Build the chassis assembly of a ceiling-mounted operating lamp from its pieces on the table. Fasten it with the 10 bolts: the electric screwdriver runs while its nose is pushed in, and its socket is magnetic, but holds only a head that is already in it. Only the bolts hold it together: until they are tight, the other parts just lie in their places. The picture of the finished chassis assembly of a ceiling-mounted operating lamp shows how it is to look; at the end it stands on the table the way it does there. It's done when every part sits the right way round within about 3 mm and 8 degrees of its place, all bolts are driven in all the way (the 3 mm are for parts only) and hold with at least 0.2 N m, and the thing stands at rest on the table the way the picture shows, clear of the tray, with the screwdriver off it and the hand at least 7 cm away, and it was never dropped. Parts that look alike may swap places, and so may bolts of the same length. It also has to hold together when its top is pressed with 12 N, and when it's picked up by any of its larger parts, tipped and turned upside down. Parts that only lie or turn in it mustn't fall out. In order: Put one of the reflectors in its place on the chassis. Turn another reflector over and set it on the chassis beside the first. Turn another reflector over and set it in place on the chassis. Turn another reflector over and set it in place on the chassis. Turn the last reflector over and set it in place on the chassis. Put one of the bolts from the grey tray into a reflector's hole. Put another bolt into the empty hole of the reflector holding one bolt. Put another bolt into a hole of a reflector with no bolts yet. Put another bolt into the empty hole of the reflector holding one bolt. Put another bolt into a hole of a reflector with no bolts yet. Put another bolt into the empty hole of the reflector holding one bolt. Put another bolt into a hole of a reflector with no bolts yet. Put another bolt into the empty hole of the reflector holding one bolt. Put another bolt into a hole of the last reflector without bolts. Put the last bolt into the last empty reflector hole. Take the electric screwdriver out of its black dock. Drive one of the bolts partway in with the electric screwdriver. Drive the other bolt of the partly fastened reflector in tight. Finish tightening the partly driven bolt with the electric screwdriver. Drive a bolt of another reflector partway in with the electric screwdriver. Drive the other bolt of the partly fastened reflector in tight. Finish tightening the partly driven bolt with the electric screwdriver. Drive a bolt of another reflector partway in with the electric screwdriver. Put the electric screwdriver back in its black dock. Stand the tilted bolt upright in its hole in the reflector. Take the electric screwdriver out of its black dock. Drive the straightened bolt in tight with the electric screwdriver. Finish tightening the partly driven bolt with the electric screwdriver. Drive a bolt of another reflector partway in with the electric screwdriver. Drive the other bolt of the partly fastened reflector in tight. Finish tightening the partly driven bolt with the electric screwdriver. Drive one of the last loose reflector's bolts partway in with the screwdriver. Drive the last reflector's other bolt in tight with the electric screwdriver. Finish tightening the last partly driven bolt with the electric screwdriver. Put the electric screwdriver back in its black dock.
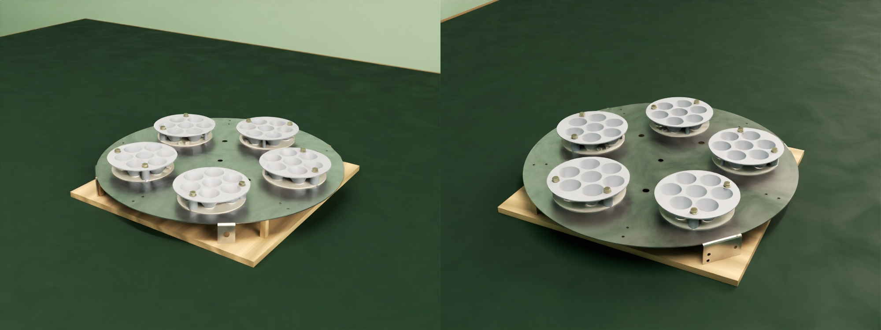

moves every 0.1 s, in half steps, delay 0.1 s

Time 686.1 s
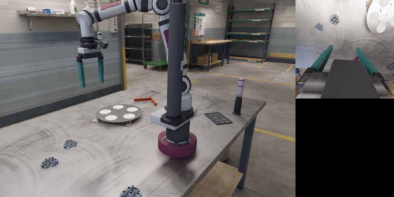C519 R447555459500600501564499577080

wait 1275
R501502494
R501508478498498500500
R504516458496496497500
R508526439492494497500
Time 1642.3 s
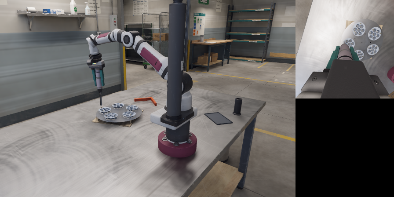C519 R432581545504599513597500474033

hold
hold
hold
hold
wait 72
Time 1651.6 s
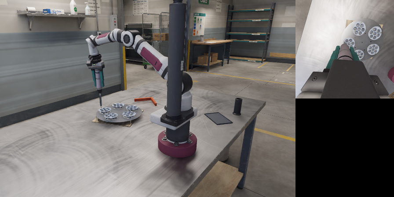C519 R432582544504599514597500475033

R500506500
hold
R500500500
hold
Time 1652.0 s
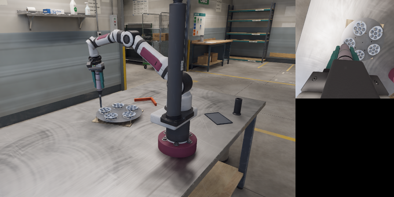C519 R432583544504599513597500474033

hold
hold
hold
hold
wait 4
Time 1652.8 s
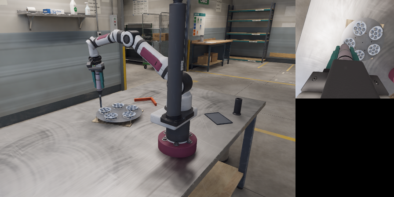C519 R432584544504599513597500474033

hold
hold
hold
hold
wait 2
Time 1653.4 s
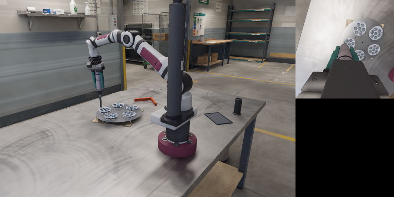C519 R432584544504599513597500474033

hold
hold
hold
hold
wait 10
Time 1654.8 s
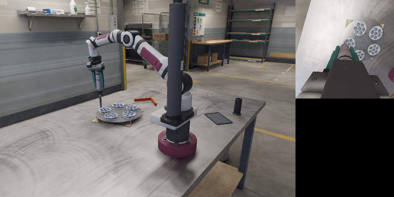C519 R432584544504599513597500474033

hold
hold
hold
hold
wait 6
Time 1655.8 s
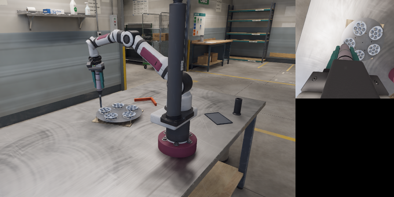C519 R432584544504599513597500474033

R502498500
hold
R502498500
R502498500
R502498500
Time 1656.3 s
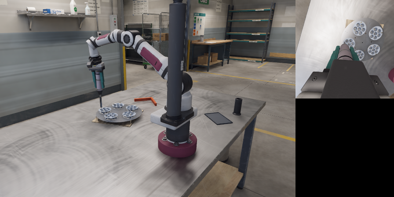C519 R432584544504599513597500474033

R502498500
hold
hold
hold
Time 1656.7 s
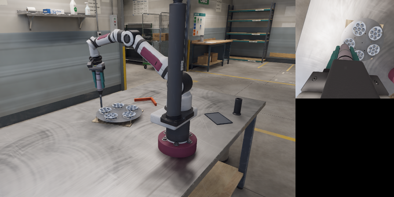C519 R433584544504599513597500474033

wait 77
R500500500
R500502500
hold
R500500500
hold
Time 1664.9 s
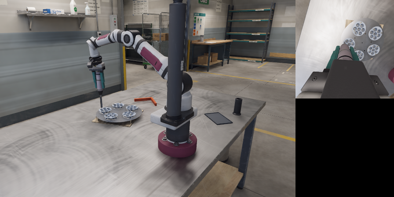C519 R433584544504599514597499474033

hold
hold
hold
hold
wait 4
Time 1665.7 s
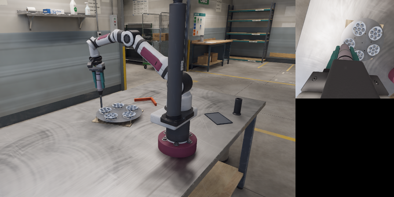C519 R433584544504599514597500474033

hold
hold
hold
hold
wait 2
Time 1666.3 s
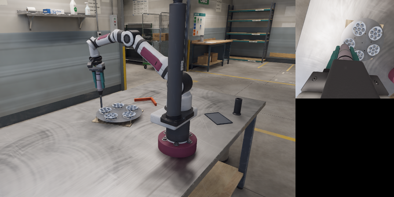C519 R433584544504599514597500474033

hold
hold
hold
hold
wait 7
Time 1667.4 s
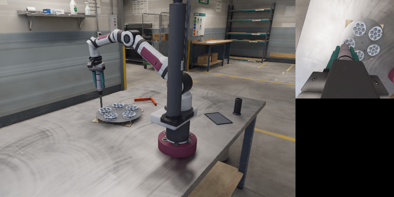C519 R433584544504599514597500474033

hold
hold
hold
hold
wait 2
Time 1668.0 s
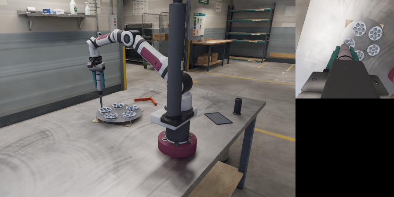C519 R433584544504599514597500474033

hold
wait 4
R500504500
R500506500
R500508500
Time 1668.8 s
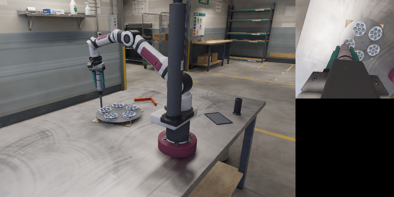C519 R433584544504599514597500474033

R500510500
hold
hold
hold
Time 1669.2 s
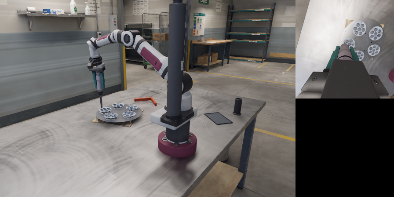C519 R433585544504599514597500474033

hold
R500508500
hold
hold
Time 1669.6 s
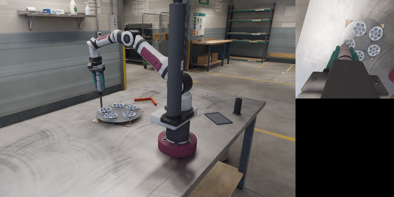C519 R433585544504599514597500475033

hold
hold
hold
hold
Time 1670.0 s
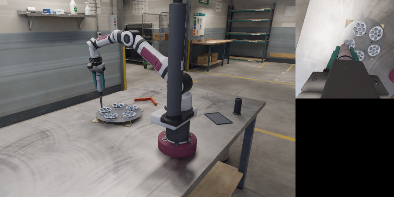C519 R433585544504599514597500475033

hold
R500508500
hold
hold
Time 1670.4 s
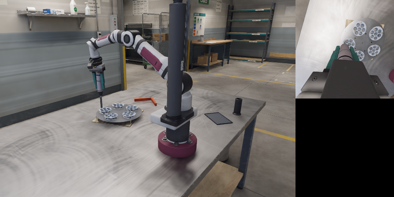C519 R433585544504599514597500475033

hold
hold
hold
hold
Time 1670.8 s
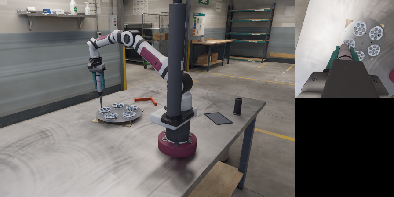C519 R433585544504599514597500475033

hold
hold
R500508500
hold
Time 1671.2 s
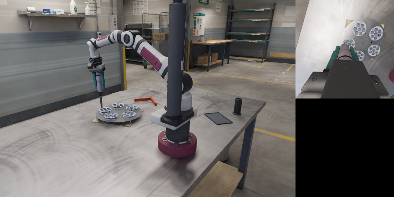C519 R433585544504599514597500475033

hold
hold
hold
hold
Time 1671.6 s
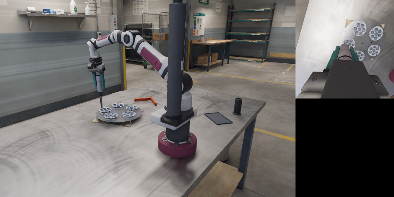C519 R433586544504599514597500475033

hold
hold
hold
R500508500
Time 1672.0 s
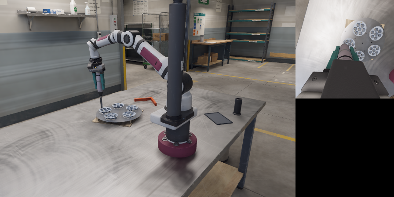C519 R433586544504599514597500475033

hold
hold
hold
hold
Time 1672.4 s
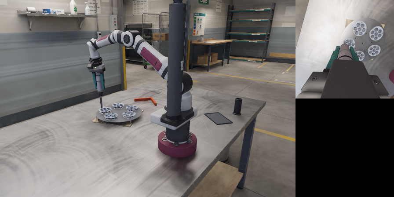C519 R433586544504599514597500475033

hold
hold
hold
hold
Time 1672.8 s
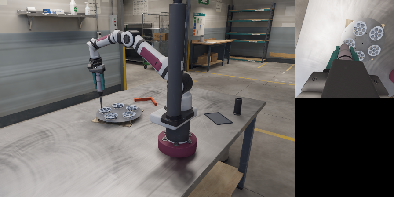C519 R433586544504599514597500475033

R500508500
hold
hold
hold
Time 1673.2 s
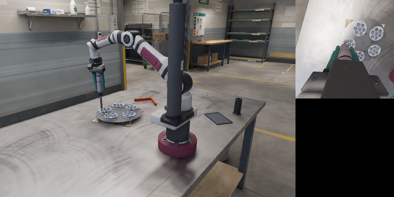C519 R433586544504599514597500475033

hold
hold
hold
hold
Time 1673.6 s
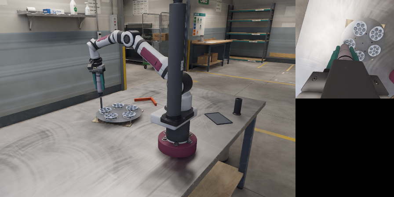C519 R433586544504599514597499475033

hold
R500508500
hold
hold
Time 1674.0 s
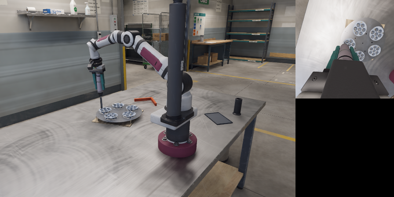C519 R433586544504599514597500475033

hold
hold
hold
hold
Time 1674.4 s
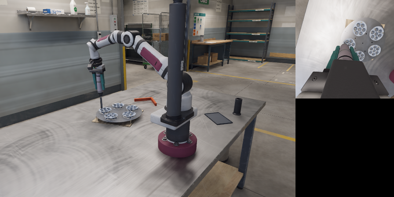C519 R433586544504599514597500475033

hold
hold
hold
hold
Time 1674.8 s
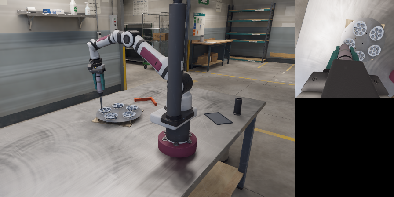C519 R433586544504599514597500475033

hold
hold
hold
hold
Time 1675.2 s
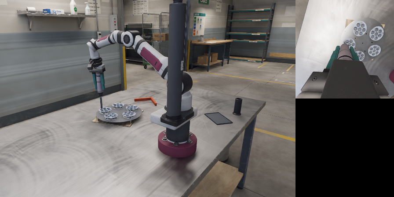C519 R433586544504599514597500475033

hold
hold
hold
hold
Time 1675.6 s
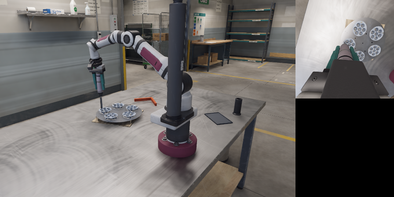C519 R433586544504599514597500475033

hold
hold
hold
hold
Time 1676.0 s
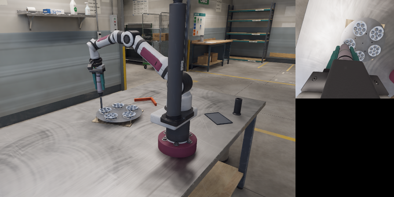C519 R433586544504599514597500475033

hold
hold
hold
hold
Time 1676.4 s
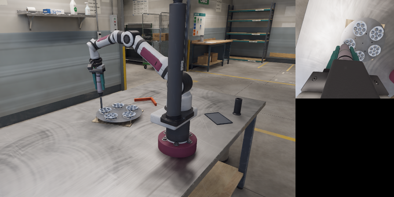C519 R433586544504599514597500475033

hold
hold
hold
hold
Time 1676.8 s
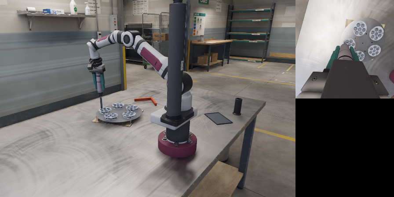C519 R433586544504599514597500475033

hold
hold
hold
hold
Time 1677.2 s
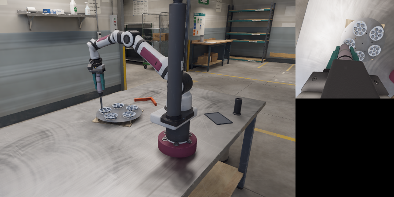C519 R433586544504599514597500475033

hold
hold
hold
hold
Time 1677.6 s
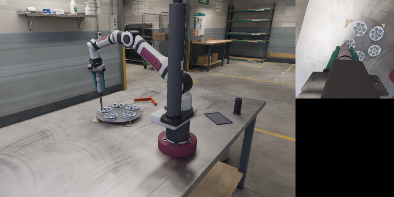C519 R433586544504599514597500475033

hold
hold
hold
hold
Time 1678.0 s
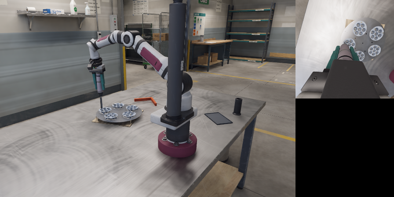C519 R433586544504599514597500475033

hold
hold
hold
hold
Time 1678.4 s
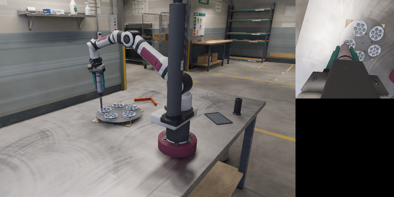C519 R433586544504599514597500475033

hold
hold
hold
hold
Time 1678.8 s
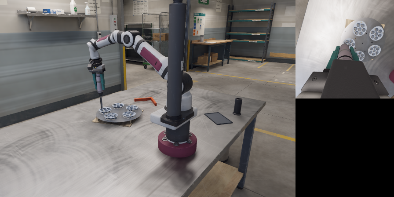C519 R433586544504599514597500475033

hold
hold
hold
hold
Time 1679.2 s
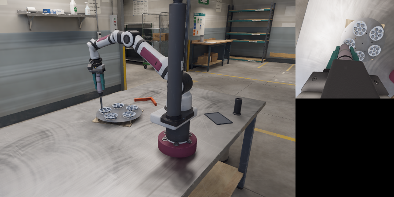C519 R433586544504599514597500475033

hold
hold
hold
hold
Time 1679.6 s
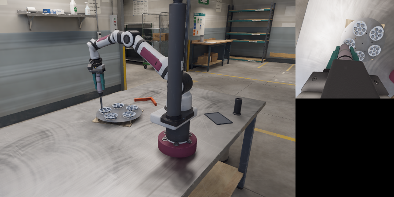C519 R433586544504599514597500475033

hold
hold
hold
hold
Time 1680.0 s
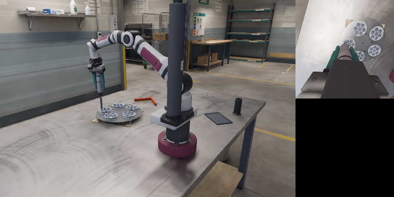C519 R433586544504599514597500475033

hold
hold
hold
hold
